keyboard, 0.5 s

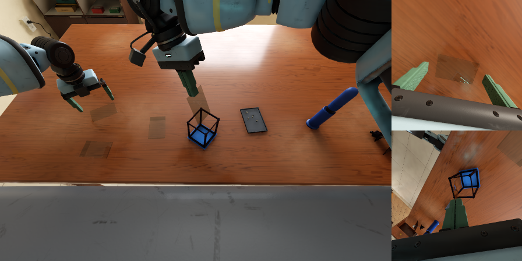R -8 303 295, 33 91 -25, -73 41 55, 0. L -391 472 399, 0 100 0, 87 0 49, 110. Base. Head 0 60. Camera 1282, 0 87 50, 100 0 0

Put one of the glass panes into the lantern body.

R> d8 f43 s2 e1
